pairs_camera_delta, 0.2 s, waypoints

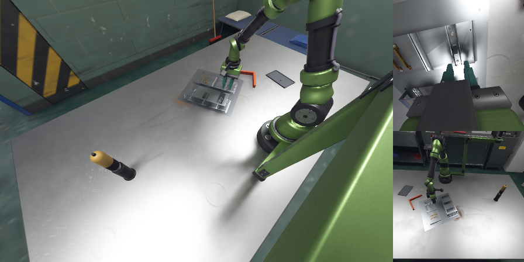R 172 -252 735, 1 51 86, 92 33 -21, 27. Camera 531, 0 -52 -85

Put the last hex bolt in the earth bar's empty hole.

position x=+6 y=-5 z=-5 rotation rx=-1.0 ry=-1.2 rz=-2.0
